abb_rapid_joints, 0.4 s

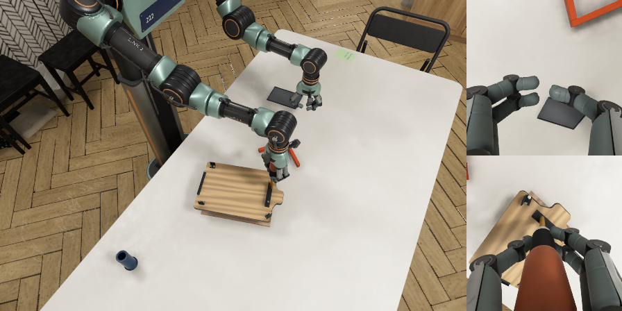R joints 47 -6 43 -6 -91 30, 636 -190 196, -2 -4 -100, 90 -44 0, 18, tips 0 -22 144, 12 15 146, -12 12 146. L joints 35 -6 53 -5 -88 28, 592 179 139, 0 0 -100, -91 -41 0, 11, tips 0 15 130, 12 -14 131, -12 -13 131. Torso joints 870. Base. Camera 829 -682 1088, -32 45 -83, 85 52 -5
T_ROB_R: MoveAbsJ [46.6,-5.7,43.0,-6.1,-90.6,30.1], vmax, fine, tool0;
T_ROB_R: g_MoveTo 18.0;
T_ROB_R: Set_thumb [0.0,-21.7,144.4];
T_ROB_R: Set_index [11.5,14.8,146.1];
T_ROB_R: Set_middle [-11.5,12.1,145.6];
T_ROB_L: MoveAbsJ [35.0,-6.4,52.9,-5.3,-88.2,28.2], vmax, fine, tool0;
T_ROB_L: g_MoveTo 11.0;
T_ROB_L: Set_thumb [0.0,14.6,129.7];
T_ROB_L: Set_index [11.5,-14.0,130.5];
T_ROB_L: Set_middle [-11.5,-13.0,130.7];
Set_torso [869.5];
Set_base [0.0,0.0,0.0];

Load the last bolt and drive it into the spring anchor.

T_ROB_R: MoveAbsJ [46.4,-5.7,42.5,-5.9,-89.8,30.2], vmax, fine, tool0;
T_ROB_R: g_MoveTo 3.2;
T_ROB_R: Set_thumb [0.0,9.3,128.5];
T_ROB_R: Set_index [11.5,-11.3,132.3];
T_ROB_R: Set_middle [-11.5,-12.0,133.6];
T_ROB_L: MoveAbsJ [35.2,-6.4,52.7,-5.3,-88.1,28.2], vmax, fine, tool0;
T_ROB_L: g_MoveTo 11.5;
T_ROB_L: Set_thumb [0.0,13.9,129.1];
T_ROB_L: Set_index [11.5,-14.6,131.2];
T_ROB_L: Set_middle [-11.5,-12.8,130.1];
Set_base [0.2,-0.2,0.0];
